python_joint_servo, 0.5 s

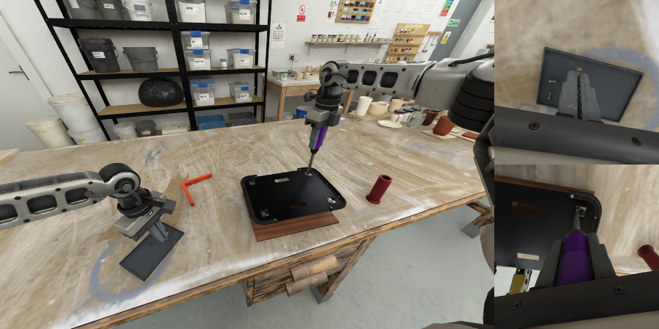R joints 117 52 -123 65 -70 87 -8, 520 -423 217, 0 1 -100, 26 -96 -1, 29. L joints 88 31 -105 91 -87 69 -74, 462 101 52, -3 -12 -99, -72 69 -7, 2. Torso joints 358. Base. Head -20 35. Camera 124 -30 488, 77 -28 -58, -34 -94 0
right.servo_j([2.049, 0.900, -2.152, 1.126, -1.219, 1.524, -0.132])
right.gripper.move(0.029)
left.servo_j([1.544, 0.540, -1.837, 1.595, -1.511, 1.197, -1.299])
left.gripper.move(0.002)
torso.move(0.358)
base.move(0.000, 0.000, 0.000)
head.move(-0.351, 0.613)

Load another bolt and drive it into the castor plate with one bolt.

right.servo_j([2.047, 0.902, -2.152, 1.133, -1.221, 1.521, -0.129])
right.gripper.move(0.000)
left.servo_j([1.502, 0.563, -1.768, 1.675, -1.476, 1.069, -0.937])
left.gripper.move(0.000)
torso.move(0.359)
head.move(-0.349, 0.612)
